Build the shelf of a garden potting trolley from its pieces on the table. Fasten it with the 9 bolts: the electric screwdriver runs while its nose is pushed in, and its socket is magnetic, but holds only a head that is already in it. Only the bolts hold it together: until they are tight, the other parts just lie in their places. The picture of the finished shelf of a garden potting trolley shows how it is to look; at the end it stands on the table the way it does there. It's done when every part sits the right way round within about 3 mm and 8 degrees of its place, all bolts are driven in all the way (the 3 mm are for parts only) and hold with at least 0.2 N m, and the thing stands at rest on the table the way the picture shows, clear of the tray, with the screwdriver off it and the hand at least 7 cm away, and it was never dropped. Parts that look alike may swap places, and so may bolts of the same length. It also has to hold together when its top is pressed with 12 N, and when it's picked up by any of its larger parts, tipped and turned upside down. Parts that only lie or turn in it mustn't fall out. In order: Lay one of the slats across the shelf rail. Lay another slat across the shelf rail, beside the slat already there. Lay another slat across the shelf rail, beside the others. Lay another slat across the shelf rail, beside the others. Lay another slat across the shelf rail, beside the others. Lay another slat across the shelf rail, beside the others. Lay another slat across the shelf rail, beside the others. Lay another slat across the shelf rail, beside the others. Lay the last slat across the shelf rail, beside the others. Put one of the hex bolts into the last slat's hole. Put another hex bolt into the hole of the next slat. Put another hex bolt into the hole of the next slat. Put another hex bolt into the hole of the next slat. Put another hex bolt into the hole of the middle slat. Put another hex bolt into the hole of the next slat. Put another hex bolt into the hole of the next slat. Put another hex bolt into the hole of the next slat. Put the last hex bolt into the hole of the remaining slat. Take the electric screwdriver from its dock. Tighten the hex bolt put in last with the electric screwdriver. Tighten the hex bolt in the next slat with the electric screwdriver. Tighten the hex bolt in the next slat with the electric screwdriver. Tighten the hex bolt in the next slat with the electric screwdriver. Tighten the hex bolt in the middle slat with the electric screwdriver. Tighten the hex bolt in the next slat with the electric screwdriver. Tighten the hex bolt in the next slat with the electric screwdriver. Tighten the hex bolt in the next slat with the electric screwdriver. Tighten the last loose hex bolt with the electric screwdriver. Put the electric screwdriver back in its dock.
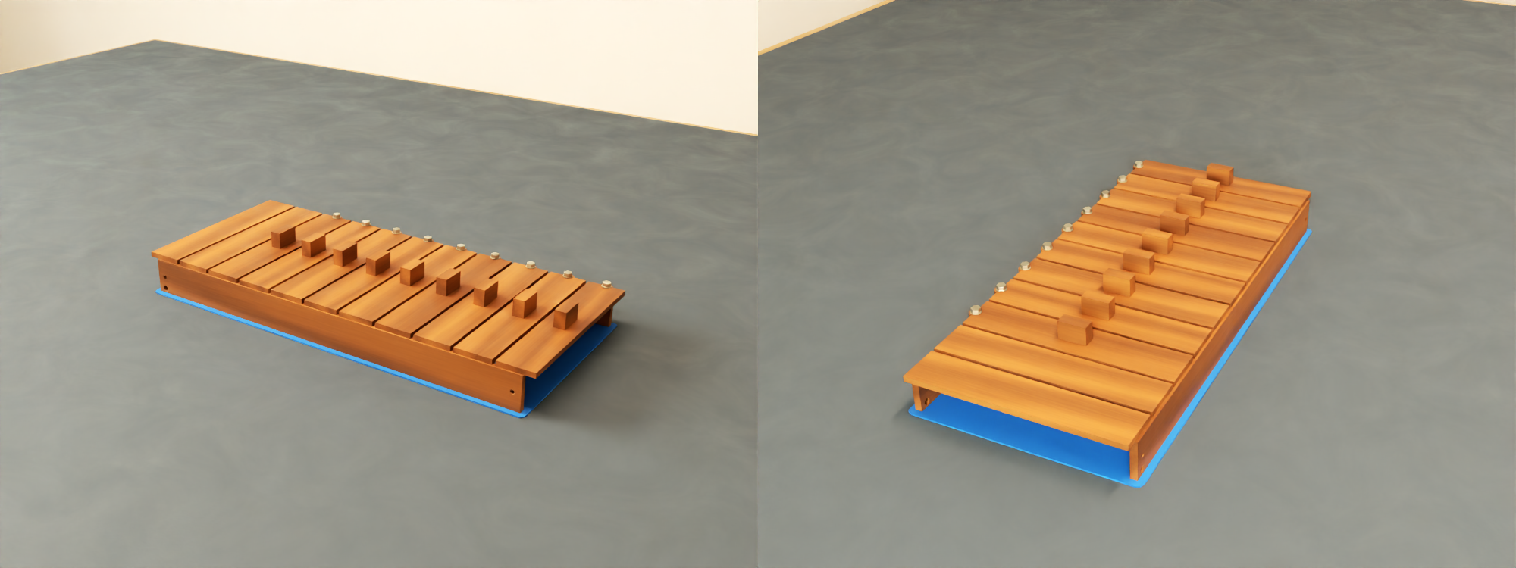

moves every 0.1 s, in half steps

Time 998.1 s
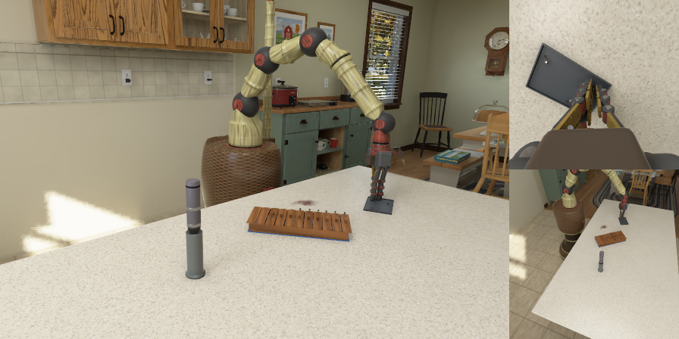C516 R621616572500600500481500598006e559474617

hold
R497496499500500500497
hold
hold
hold
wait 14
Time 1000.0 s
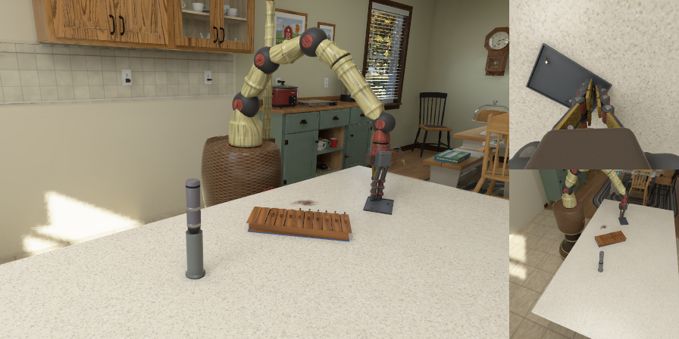C516 R621616572499600500481500598006e559474617

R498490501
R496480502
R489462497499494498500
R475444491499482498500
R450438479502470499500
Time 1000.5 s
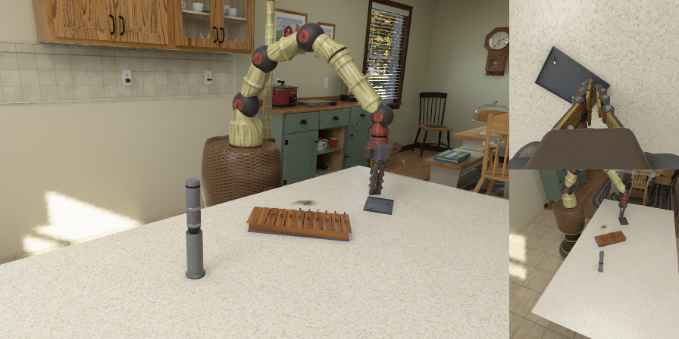C516 R618608571500600499473501596006e555470619

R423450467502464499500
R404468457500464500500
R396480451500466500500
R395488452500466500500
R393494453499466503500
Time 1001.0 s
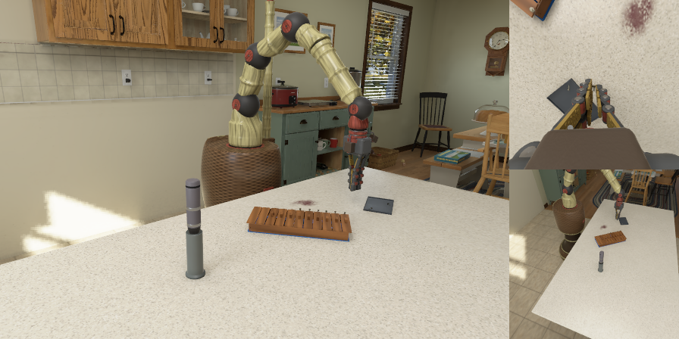C516 R593602560502600500445501583007e541462616

R392496456499468503504
R394496455498468501500
R393498453498468501500
R393498453498468501500
R395496452499470503500
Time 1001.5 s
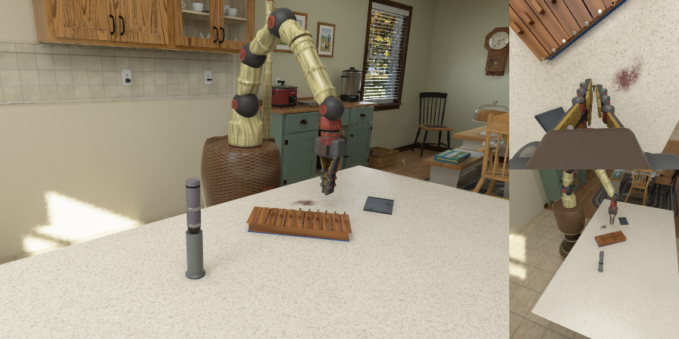C516 R567602548502600499424502565006e528459612

R395496452499470503500
R395496452498470501500
R395498452498470501500
R396498454498470501500
R400500454498468501500
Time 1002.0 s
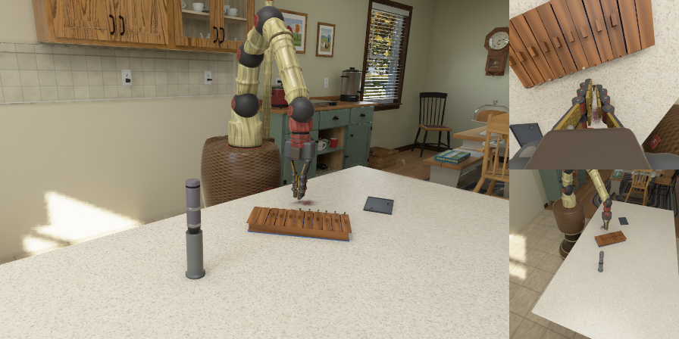C516 R540602535502600499409502542006e515458606

R406504456498470501500
R411508462499474503500
R422512469499476503500
R438512474498480501500
R457514484498484501500
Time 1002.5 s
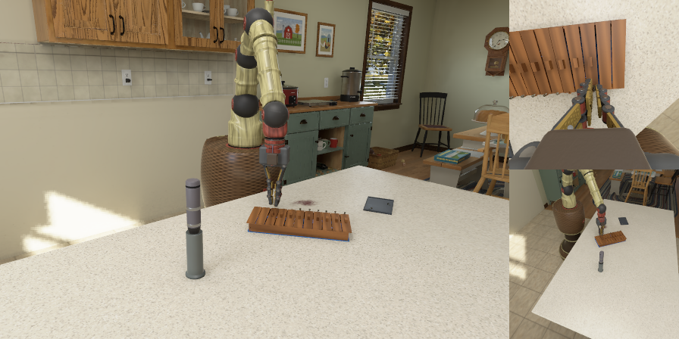C516 R520605526502600499402502522006e506461600

R479512495498490501500
R494508501498494501500
R500502500
R498502501
R498500501
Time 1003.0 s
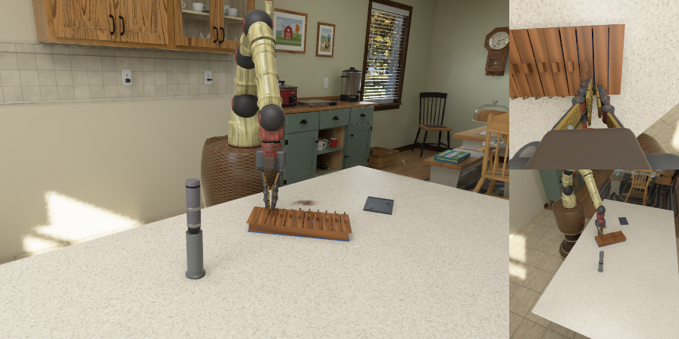C516 R518608526502600499402502518006e505463598

R499500503
R499498503
R499498503
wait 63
R501498502500496500500
R502502504500492500500
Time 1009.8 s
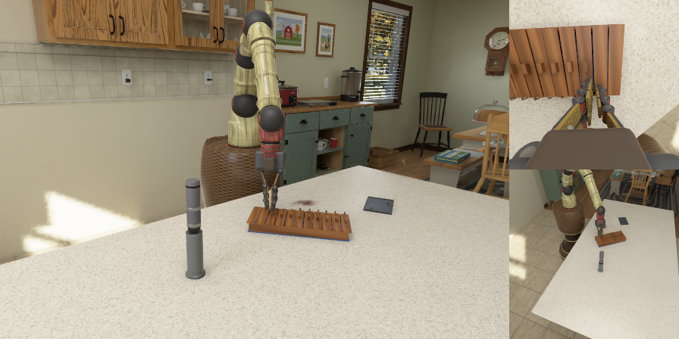C516 R518608525502600499401502517006e505463597

R502502504500492500500
R500500504
hold
hold
hold
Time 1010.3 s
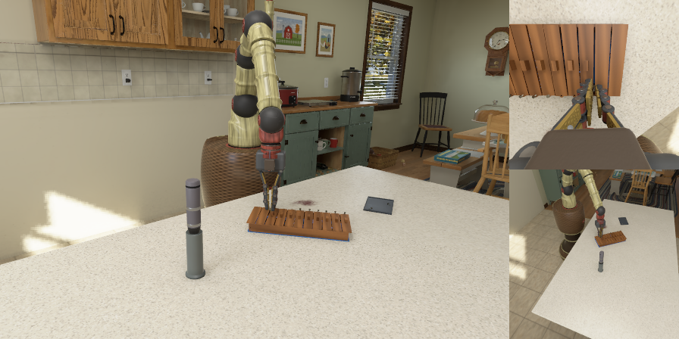C516 R518609526502600499401502514006e505463597

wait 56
R501496502500500500514
R501496502500500500504
hold
hold
hold
hold
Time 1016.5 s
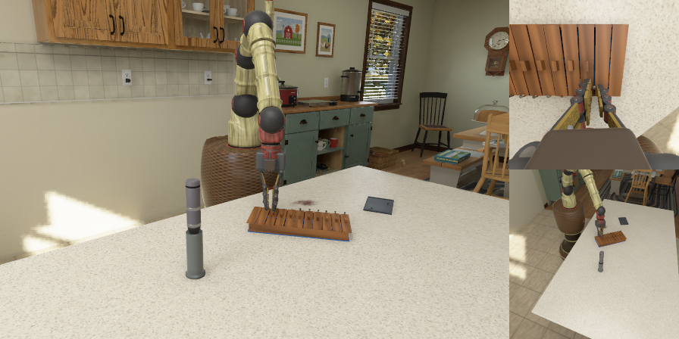C516 R519609526502600499401502514010e505463597

hold
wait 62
R498496501498492501500
R499496498498478501500
R501496497500466500500
R503496496500462500500
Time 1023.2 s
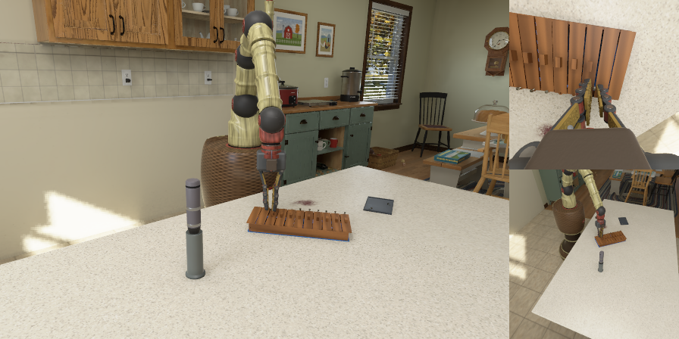C516 R519609525502600499400502497010e505464597

R500496496500462500500
R500496496498462501500
R500496496498468501500
hold
R501498502
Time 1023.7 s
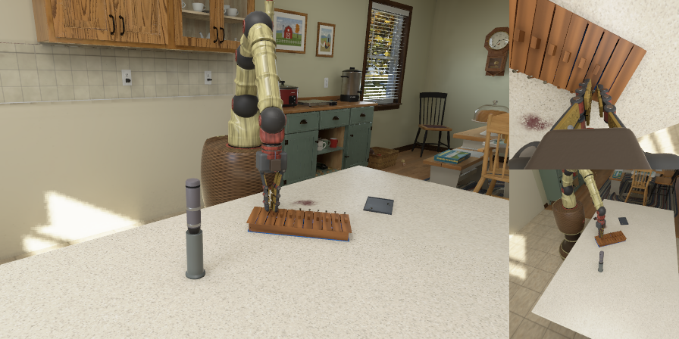C516 R519609523501600499404501473010e505464596

R499500503500500500500
R499500503
R499500503
hold
hold
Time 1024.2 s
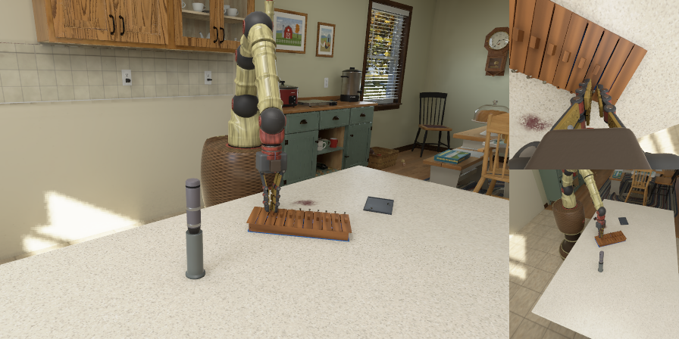C516 R519609523501600499404501473010e505464596

hold
hold
hold
hold
hold
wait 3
